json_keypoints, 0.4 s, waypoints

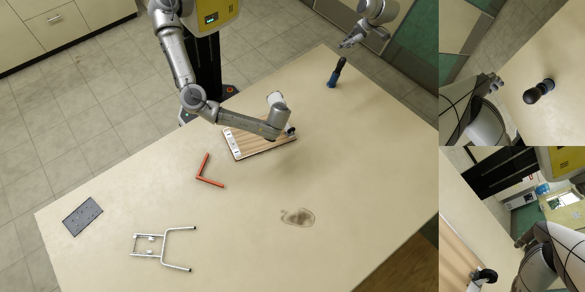R 558 24 869, 0 52 -85, -95 27 17, 73, tips 9 -10 133, 16 112 134, 7 47 80, -11 44 72. L 539 383 996, -29 -63 -72, 31 -78 55, 104, tips 6 39 115, 25 -143 112, 6 -143 112, -11 -144 108. Base. Camera 1044 -585 1894, -41 23 -88, 57 82 -5
{"right": {"points": [558.3, -38.8, 971.6, 602.4, 11.2, 861.5, 514.2, 36.8, 877.2], "thumb": [8.8, -10.1, 133.0], "index": [15.9, 111.6, 134.4], "middle": [7.0, 47.0, 79.8], "ring": [-11.1, 43.7, 71.5]}, "left": {"points": [573.4, 458.2, 1082.8, 557.6, 334.8, 1030.3, 519.7, 430.7, 962.0], "thumb": [5.7, 39.4, 114.6], "index": [24.7, -142.8, 111.7], "middle": [6.4, -142.7, 111.9], "ring": [-11.4, -143.6, 108.4]}, "base": [0.0, 0.0, 0.000]}

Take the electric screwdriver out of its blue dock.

{"right": {"points": [558.3, -38.8, 971.6, 602.5, 11.2, 861.5, 514.1, 36.8, 877.2], "thumb": [8.5, -10.3, 133.2], "index": [15.9, 111.9, 134.5], "middle": [7.0, 47.3, 79.1], "ring": [-11.1, 43.7, 71.6]}, "left": {"points": [591.7, 447.5, 1068.6, 548.9, 330.6, 1016.5, 532.9, 432.3, 948.0], "thumb": [6.0, 39.5, 114.6], "index": [24.6, -142.8, 111.7], "middle": [6.5, -142.9, 111.9], "ring": [-11.3, -142.8, 108.3]}, "base": [0.2, 0.0, 0.000]}
